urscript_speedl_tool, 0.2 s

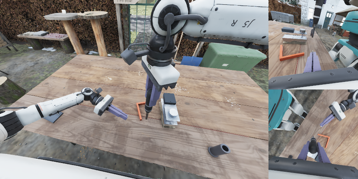R 64 288 218, 0 100 0, -28 0 96, 33. L -52 498 245, 86 36 -37, -26 -32 -91, 2. Base. Head 9 47. Camera 588, 0 73 68, 100 0 0

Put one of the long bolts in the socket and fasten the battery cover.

speedl(in_tool([0.000, 0.000, 0.000, 0.00, 0.00, 0.00]), a=5) # right
rq_move(255) # right
speedl(in_tool([0.088, -0.010, 0.186, -0.10, 0.29, 1.00]), a=5) # left
rq_move(249) # left
set_base([0.000, 0.000, 0.00])
set_head([0.00, 0.00])
